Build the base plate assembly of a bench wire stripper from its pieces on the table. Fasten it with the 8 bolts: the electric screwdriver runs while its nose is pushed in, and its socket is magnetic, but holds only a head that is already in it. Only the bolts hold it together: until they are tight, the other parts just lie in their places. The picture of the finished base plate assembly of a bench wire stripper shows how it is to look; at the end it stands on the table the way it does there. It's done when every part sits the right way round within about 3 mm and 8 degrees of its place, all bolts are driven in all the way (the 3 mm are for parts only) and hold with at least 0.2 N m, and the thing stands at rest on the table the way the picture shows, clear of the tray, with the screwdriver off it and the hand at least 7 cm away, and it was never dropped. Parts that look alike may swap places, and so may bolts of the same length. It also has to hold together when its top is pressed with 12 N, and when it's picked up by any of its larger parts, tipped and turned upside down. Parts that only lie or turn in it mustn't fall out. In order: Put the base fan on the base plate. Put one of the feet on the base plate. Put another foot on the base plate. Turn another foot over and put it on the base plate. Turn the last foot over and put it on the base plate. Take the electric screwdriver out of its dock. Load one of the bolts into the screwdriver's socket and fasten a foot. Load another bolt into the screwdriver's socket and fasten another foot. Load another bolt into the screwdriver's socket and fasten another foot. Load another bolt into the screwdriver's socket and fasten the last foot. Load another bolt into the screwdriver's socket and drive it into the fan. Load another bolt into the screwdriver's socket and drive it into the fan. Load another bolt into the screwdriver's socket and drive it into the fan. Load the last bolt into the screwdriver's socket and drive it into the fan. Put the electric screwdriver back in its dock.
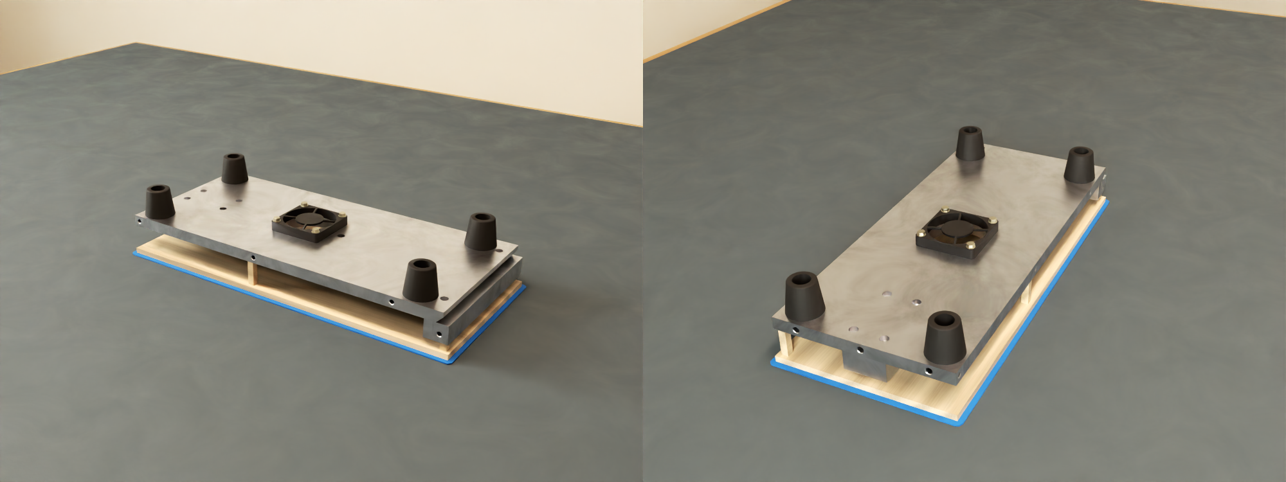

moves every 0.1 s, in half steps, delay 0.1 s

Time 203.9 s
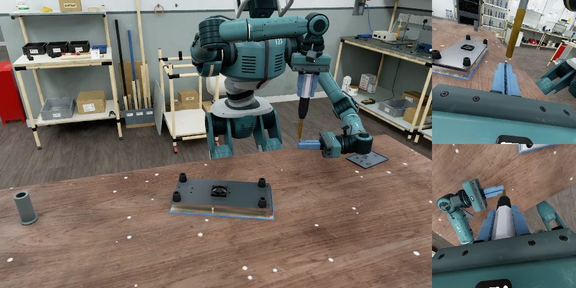C528 R573583496499600500400499506029e498535497 L573626495400506504504500600002e638620568

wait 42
R500500500
R502504499
R503510497
R503512497
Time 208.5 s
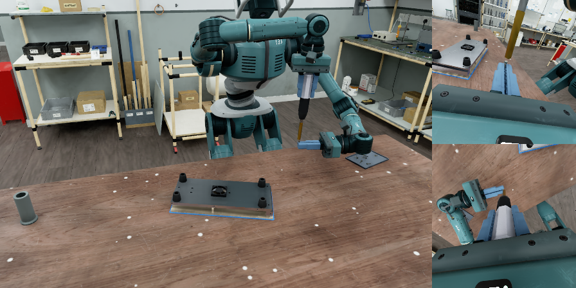C528 R574584496499600500400499506029e498535497 L573626495400507504504500600002e638620568

R502514499
R501514502
R500516500
hold
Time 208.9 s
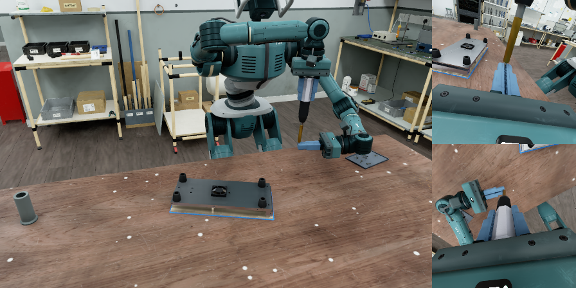C528 R574586496499600499400499506029e499537497 L573627495400507504504500600002e638620568

hold
hold
hold
R500506500
